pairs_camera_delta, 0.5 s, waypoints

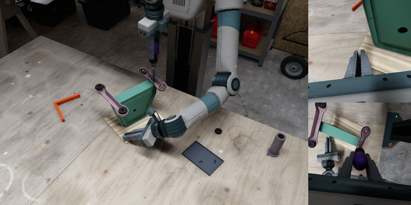R 0 -194 1106, 0 66 75, 60 -60 53, 33. L -117 147 1213, -76 22 61, 37 -64 68, 8. Base. Camera 976, 0 -72 -70

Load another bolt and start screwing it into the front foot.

R: position x=+8 y=+3 z=-1 rotation rx=+0.0 ry=-2.4 rz=+2.4 grip=-10 | L: position x=+4 y=+21 z=+27 rotation rx=-0.5 ry=+2.9 rz=-2.8 grip=+1 | base forward=+0 left=+0 turn_left=+0.0
